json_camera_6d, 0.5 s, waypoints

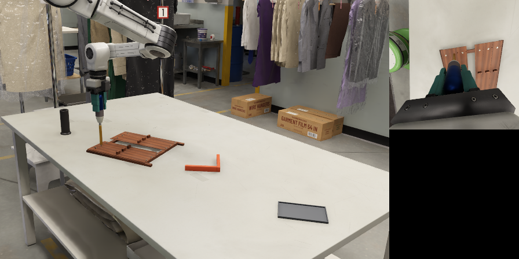R -389 -90 1706, -3 95 31, 42 -28 87, 34. Base. Camera 644, 3 -95 -32
{"arm": {"position": [-0.389, -0.090, 1.706], "rotation": [-0.908, -0.156, 0.389, 0.418, -0.275, 0.866], "gripper": 0.034}, "base": [0.000, 0.000, 0.000]}

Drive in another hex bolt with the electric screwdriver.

{"arm": {"position": [-0.389, -0.086, 1.707], "rotation": [-0.908, -0.159, 0.387, 0.417, -0.275, 0.866], "gripper": 0.000}, "base": [0.000, 0.000, 0.000]}
